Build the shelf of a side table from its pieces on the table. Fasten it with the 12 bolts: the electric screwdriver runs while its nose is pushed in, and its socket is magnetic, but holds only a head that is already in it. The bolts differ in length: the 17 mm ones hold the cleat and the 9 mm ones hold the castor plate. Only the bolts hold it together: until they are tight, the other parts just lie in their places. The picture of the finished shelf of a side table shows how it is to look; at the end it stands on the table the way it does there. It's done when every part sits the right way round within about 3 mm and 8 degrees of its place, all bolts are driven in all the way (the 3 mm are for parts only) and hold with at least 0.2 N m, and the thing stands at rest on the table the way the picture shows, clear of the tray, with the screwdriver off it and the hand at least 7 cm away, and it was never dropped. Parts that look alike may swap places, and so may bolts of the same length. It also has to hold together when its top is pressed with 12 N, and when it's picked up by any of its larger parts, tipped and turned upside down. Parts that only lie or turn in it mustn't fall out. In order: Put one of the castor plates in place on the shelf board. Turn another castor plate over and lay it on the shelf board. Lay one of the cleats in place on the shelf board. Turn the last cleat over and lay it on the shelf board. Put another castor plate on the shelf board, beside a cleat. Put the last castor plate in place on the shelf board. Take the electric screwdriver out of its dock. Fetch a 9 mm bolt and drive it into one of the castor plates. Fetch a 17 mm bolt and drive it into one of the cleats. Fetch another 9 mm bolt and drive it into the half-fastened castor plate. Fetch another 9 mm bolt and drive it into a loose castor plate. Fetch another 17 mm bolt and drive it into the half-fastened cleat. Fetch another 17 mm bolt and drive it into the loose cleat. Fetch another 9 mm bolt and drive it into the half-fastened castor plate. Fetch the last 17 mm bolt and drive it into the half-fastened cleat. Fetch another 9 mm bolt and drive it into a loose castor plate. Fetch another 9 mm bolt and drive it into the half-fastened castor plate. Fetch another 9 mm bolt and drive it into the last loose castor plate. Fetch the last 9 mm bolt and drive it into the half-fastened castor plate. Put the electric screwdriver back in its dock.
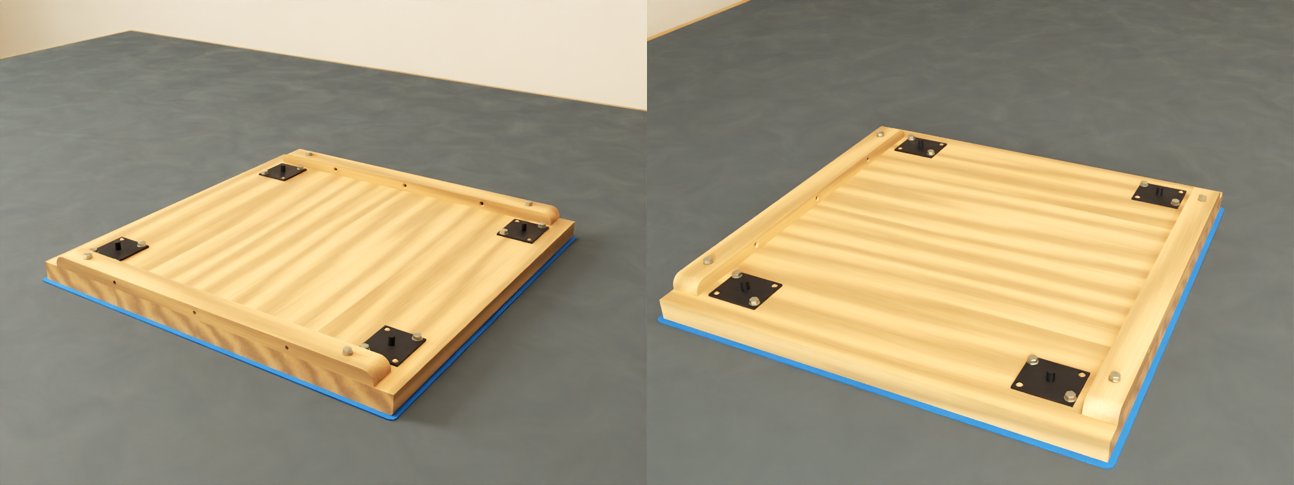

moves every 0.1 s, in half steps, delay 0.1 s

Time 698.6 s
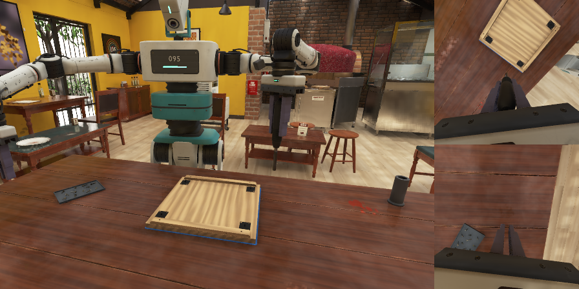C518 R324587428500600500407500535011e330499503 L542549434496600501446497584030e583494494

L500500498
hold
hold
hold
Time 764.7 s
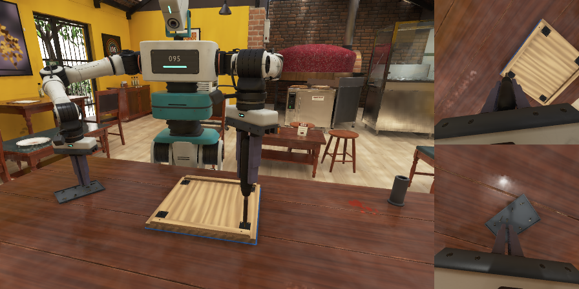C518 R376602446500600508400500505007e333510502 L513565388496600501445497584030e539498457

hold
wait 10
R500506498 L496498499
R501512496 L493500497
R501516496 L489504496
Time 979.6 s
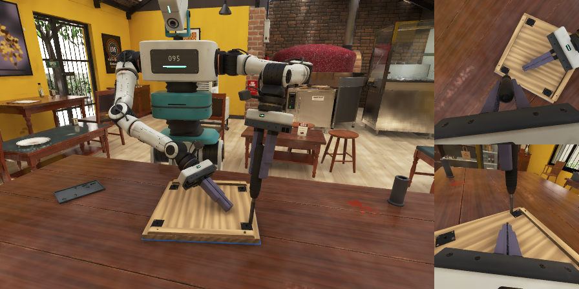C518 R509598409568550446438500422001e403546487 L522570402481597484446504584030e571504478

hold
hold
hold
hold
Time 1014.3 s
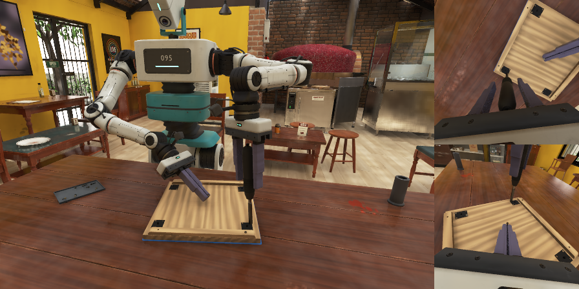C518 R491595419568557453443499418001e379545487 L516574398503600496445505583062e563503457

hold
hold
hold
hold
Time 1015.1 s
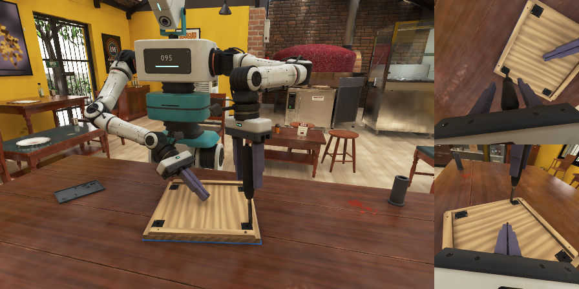C518 R491595419568557453443499418001e379545487 L516574398503600496445505583062e563503457

hold
hold
hold
hold
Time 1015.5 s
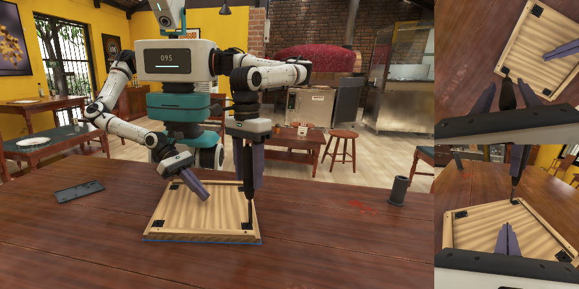C518 R491595419568557453443499418001e379545487 L516574398503600496445505583062e563503457

hold
hold
hold
hold
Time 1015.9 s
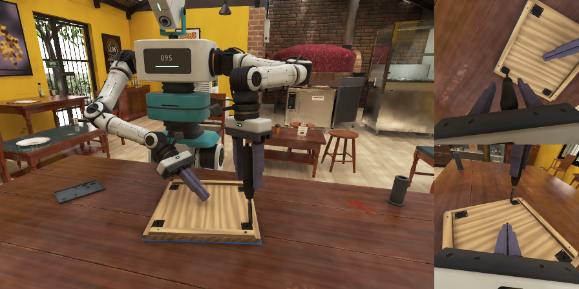C518 R491595419568557453443499418001e379545487 L516574398503600496445505583062e563503457

hold
hold
hold
hold
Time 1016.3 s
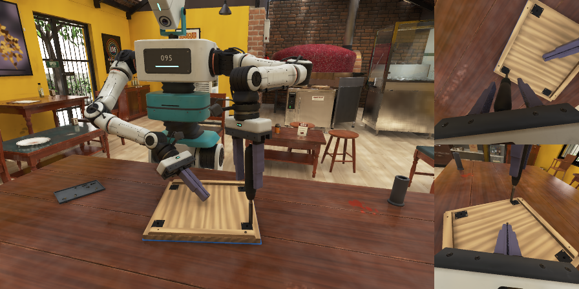C518 R491595419568557453443499418001e379545487 L516574398503600496445505583062e563503457

hold
hold
hold
hold
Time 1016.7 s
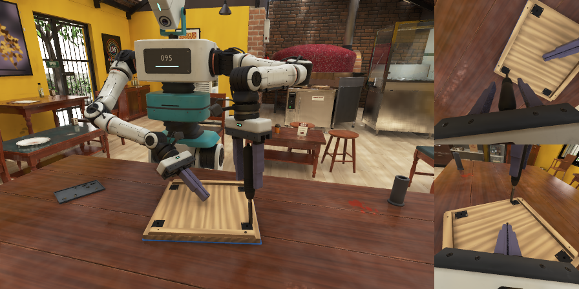C518 R491595419568557453443499418001e379545487 L516574398503600496445505583062e563503457

hold
hold
hold
hold
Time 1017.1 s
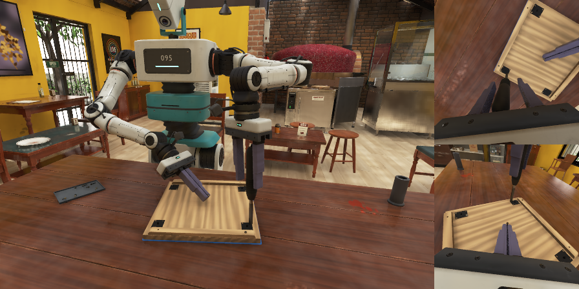C518 R491595419568557453443499418001e379545487 L516574398503600496445505583062e563503457

hold
hold
hold
hold
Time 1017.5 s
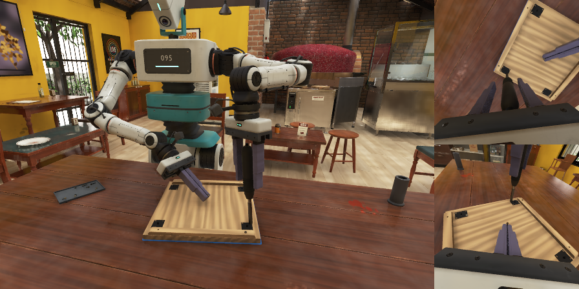C518 R491595419568557453443499418001e379545487 L516574398503600496445505583062e563503457

hold
hold
hold
hold
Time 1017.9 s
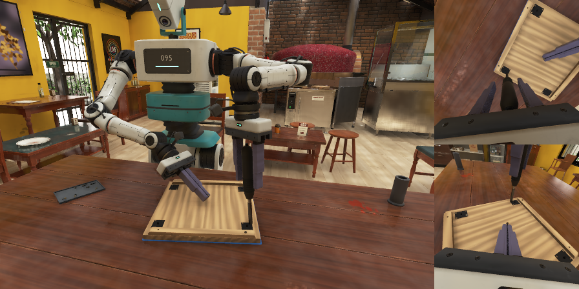C518 R491595419568557453443499418001e379545487 L516574398503600496445505583062e563503457

hold
hold
hold
hold
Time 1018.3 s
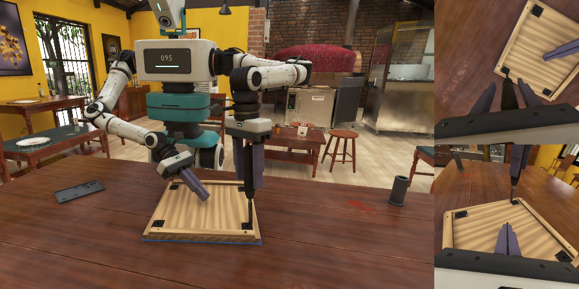C518 R491595419568557453443499418001e379545487 L516574398503600496445505583062e563503457

hold
hold
hold
hold
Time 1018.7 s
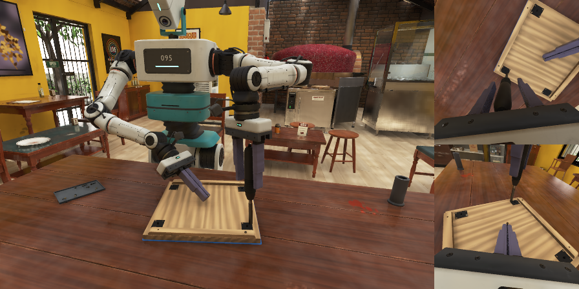C518 R491595419568557453443499418001e379545487 L516574398503600496445505583062e563503457

hold
L500500500500502500494
R500502500 L500500500500506500500
R500504500 L500500500502514500500
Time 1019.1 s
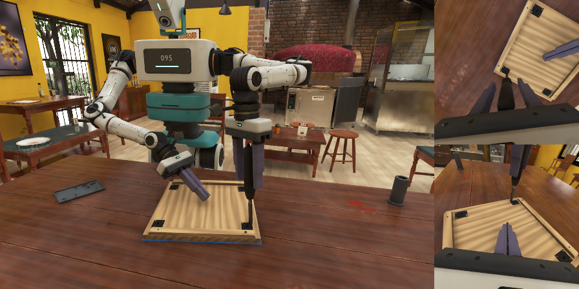C518 R491595419568557453443499418001e379545487 L516574398503600496446505584062e563503457

R502506500 L500500500502524498504
R502508500 L500500500502530498500
R500508500 L500502500502532498500
R500508498 L502502500502532500500
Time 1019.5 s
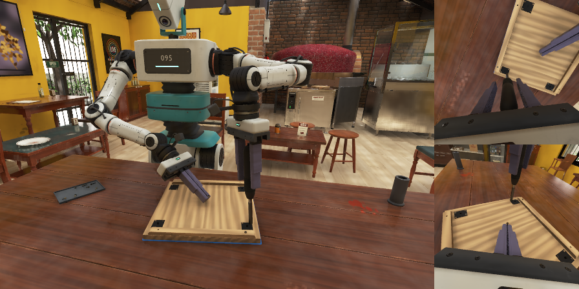C518 R491597419568557453443499418001e380545487 L517574399504600496460505592056e563503457

R500510498 L502500500504532499500
R500510500 L502500500504532497500
R500510500 L498500500502532498500
R498510498 L498500500502532498500
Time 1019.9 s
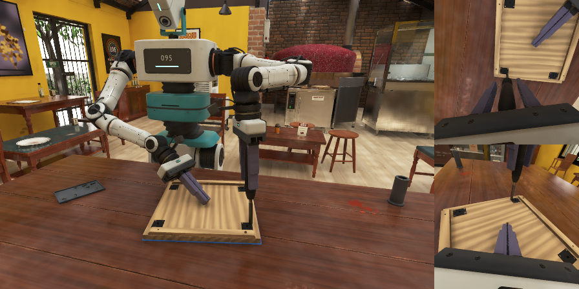C518 R491599419568556453443499417001e380546488 L518574399504600497484503599056e563503457

R498516498 L500502500502532498500
R496520499 L500502500502532500500
R496524501 L502502500504532499500
R496530501 L502502498504532497500
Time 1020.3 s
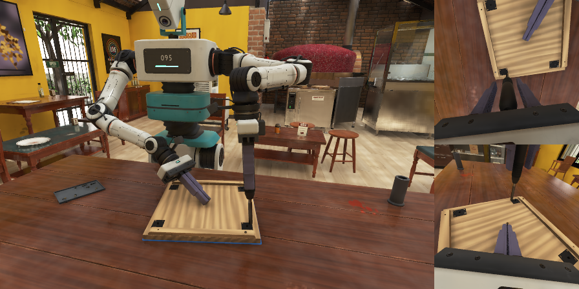C518 R492598419569555453444499417001e380546488 L518574399505600497510502600056e563502458

R496534501 L502504498502532498500
R496536501 L502504498502532500500
L502504498504532499500
L502502498504532497500
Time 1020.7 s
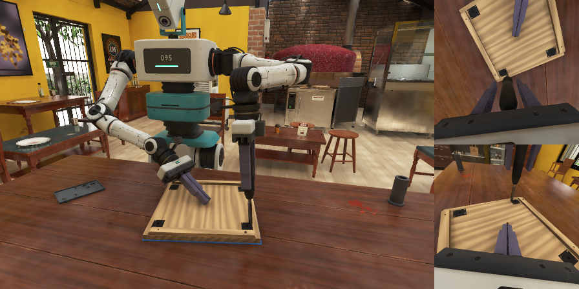C518 R492598419570553452444499417001e380547489 L519574399506600498534500594056e563502458

R494538501 L500502498502532498500
L500502498502532500500
L502504498504526499500
L501504496502518500500
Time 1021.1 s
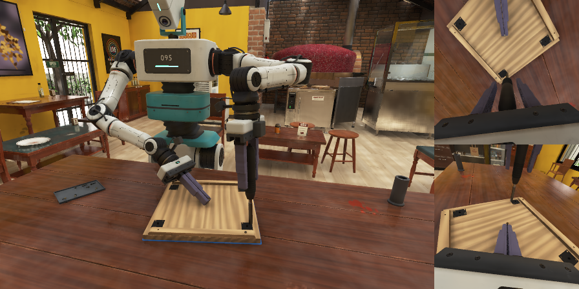C518 R492598419570553452444499417001e380547489 L519574399507600498557498582056e563502458

hold
L502502498500502500500
hold
hold
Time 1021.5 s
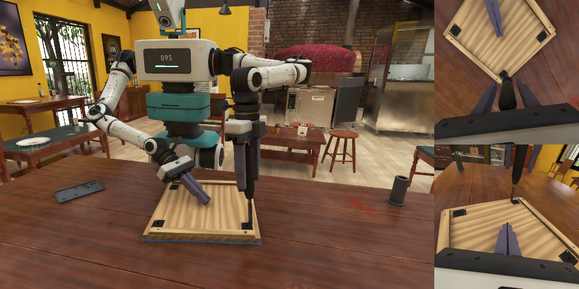C518 R492598419570553452444499417001e380547489 L519574399507600498564497577056e563502458

hold
hold
L500502498502500500460
L500502498502500500460
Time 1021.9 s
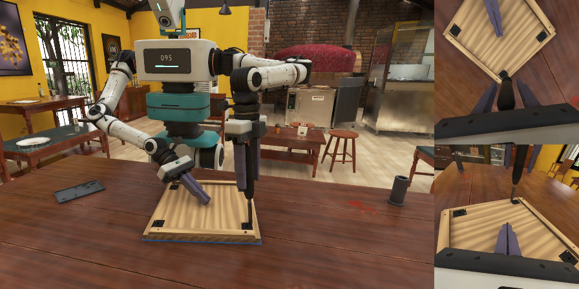C518 R492598419570553452444499417001e380547489 L519574399507600498564497577056e563502458

L501504496500500500460
hold
L502504498500500500465
hold
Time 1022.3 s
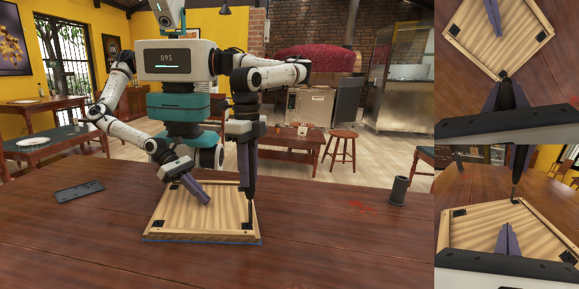C518 R492598419570553452444499417001e380547489 L520574399508600498563496577030e563502457

hold
hold
hold
hold
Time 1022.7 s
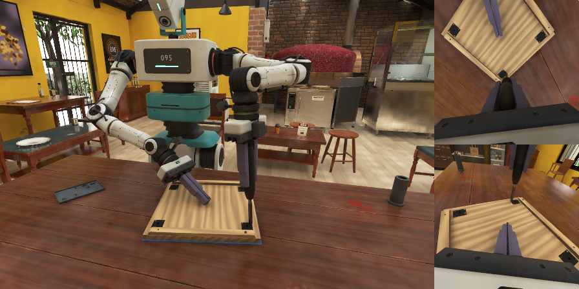C518 R492598419570553452444499417001e380547489 L520574399508600499563496577030e562502457

hold
hold
hold
hold
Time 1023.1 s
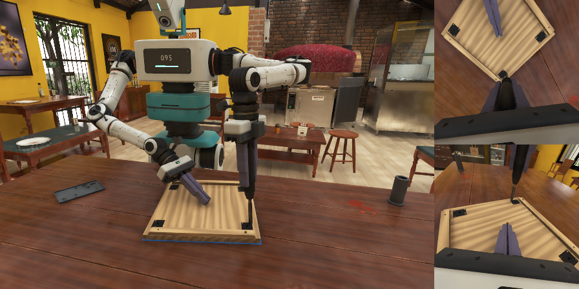C518 R492598419570553452444499417001e380547489 L520574399508600498563496577030e562502457

hold
hold
hold
hold
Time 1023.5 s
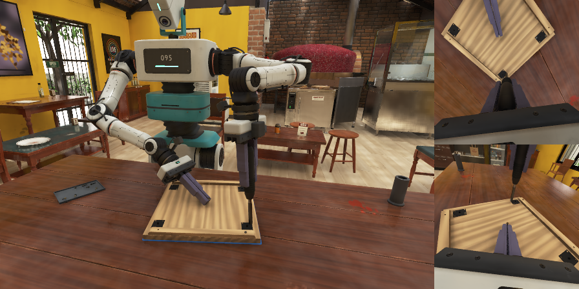C518 R492598419570553452444499417001e380547489 L519574399508600498563496577030e562502457

L499502496
hold
hold
hold
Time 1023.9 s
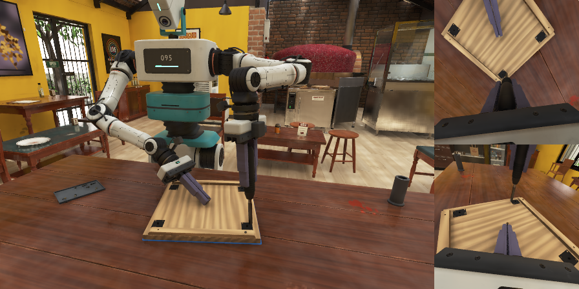C518 R492598419570553452444499417001e380547489 L520574399508600499563496577030e562502457

hold
L501502496
L501502496
hold
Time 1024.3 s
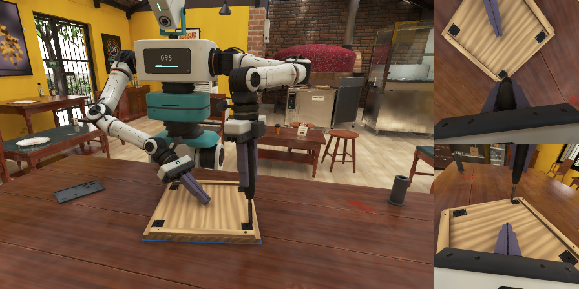C518 R492598419570553452444499417001e380547489 L519574399508600499563496577030e562502457

hold
hold
hold
hold
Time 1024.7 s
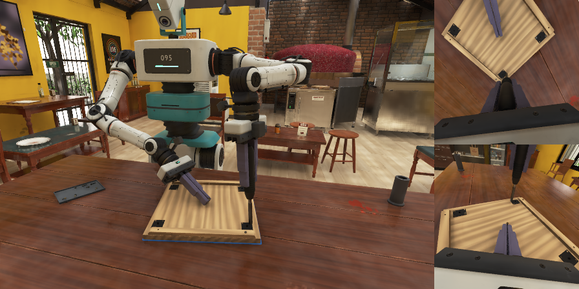C518 R492598419570553452444499417001e380547489 L520574399508600499563496577030e563502457

L501504496
hold
hold
hold
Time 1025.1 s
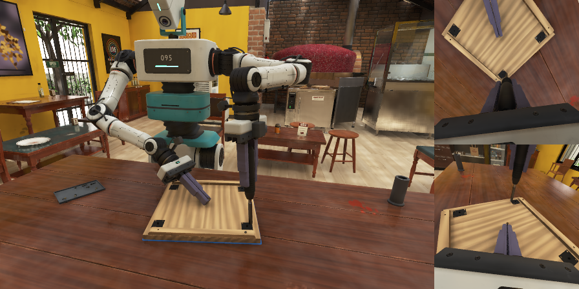C518 R492598419570553452444499417001e380547489 L520574399508600499563496577030e563502457

hold
hold
hold
L501502494500500500500
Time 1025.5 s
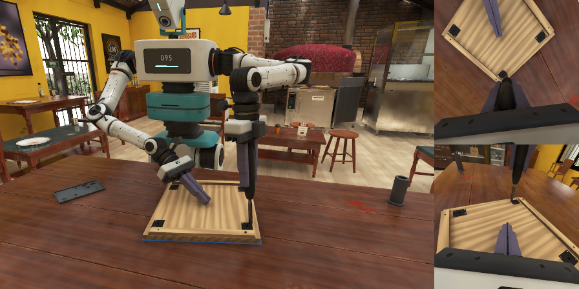C518 R492598419570553452444499417001e380547489 L520574399508600499563496577030e563502457

hold
L499502494500500500500
L499502494502500498500
L499502492502500498500
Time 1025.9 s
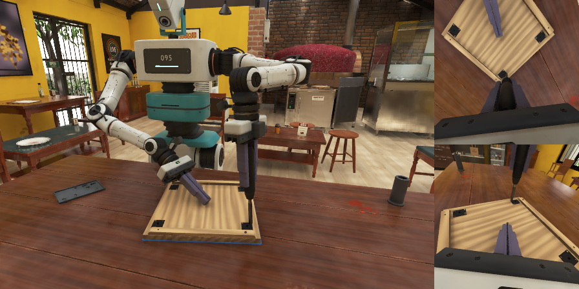C518 R492598419570553452444499417001e380547489 L519574399508600500563495577030e562502457

L499502492502500498500
L499502494502500498500
L499504492502500498500
L499502492501500496500
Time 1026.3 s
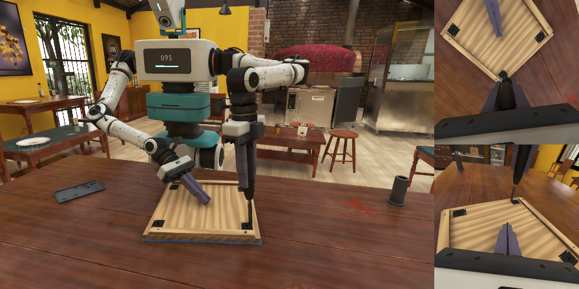C518 R492598419570553452444499417001e380547489 L519574398509600502563492577030e560503455

L497502492
L501502492502500500500
L501504492502500498500
hold
